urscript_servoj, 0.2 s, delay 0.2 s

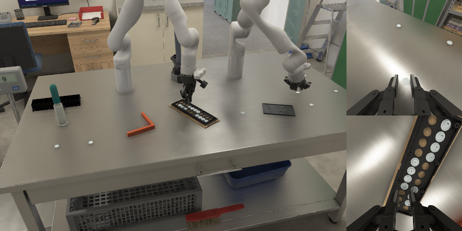R joints 42 35 -5 112 5 33 -2, 350 -36 58, 0 0 -100, 74 -67 0, 22. L joints 17 57 42 108 7 46 -122, 352 567 47, -48 52 -71, 74 67 -1, 26. Camera 1579 -364 778, -82 17 -54, 21 98 -2
servoj([0.7251, 0.6188, -0.0883, 1.9470, 0.0890, 0.5821, -0.0337]) # right
rq_move(190) # right
servoj([0.2944, 0.9977, 0.7278, 1.8869, 0.1242, 0.8001, -2.1271]) # left
rq_move(178) # left

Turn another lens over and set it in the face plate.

servoj([0.2777, 1.0506, 0.7141, 1.8746, 0.1105, 0.7675, -2.1353]) # left
